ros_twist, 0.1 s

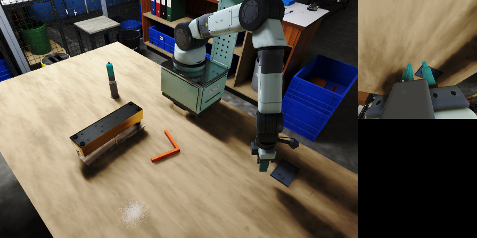R 148 485 88, -11 15 -98, -77 -64 -1, 27. Camera 754 585 790, -55 -48 -68, -69 72 4

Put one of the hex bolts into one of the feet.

twist: {linear: {x: -0.132, y: 0.160, z: -0.067}, angular: {x: 0.03, y: 0.09, z: -0.27}}
gripper: {position: 0.027}
